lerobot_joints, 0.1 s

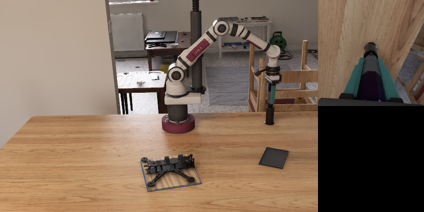R joints -93 40 84 -18 65 -26, -24 463 127, 0 0 -100, -98 -20 0, 28. Camera 1703 94 830, -92 -10 -38, -9 99 -6
{"j1.pos": -93.0, "j2.pos": 39.7, "j3.pos": 84.4, "j4.pos": -18.0, "j5.pos": 65.5, "j6.pos": -26.4, "grip.pos": 35}

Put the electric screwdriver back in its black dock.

{"j1.pos": -92.5, "j2.pos": 40.3, "j3.pos": 84.7, "j4.pos": -16.9, "j5.pos": 64.3, "j6.pos": -26.9, "grip.pos": 0}
